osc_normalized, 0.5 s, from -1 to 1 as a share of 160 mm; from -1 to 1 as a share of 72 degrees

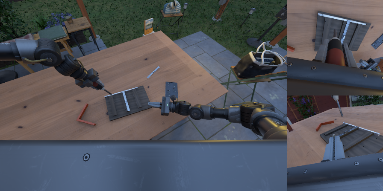R 419 -41 108, 17 98 -8, 99 -17 0, 2. L 495 265 200, 11 -32 -94, 32 -88 34, 32. Base. Head 0 60. Camera 117 1 747, 50 0 -87, 0 -100 0

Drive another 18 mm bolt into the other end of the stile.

[0.042, 0.229, -0.079, 0.000, 0.000, 0.000, 1.00, -0.159, -0.597, 0.117, 0.097, 0.034, 0.003, 0.81, 0.000, 0.000, 0.000, 0.000, 0.000]
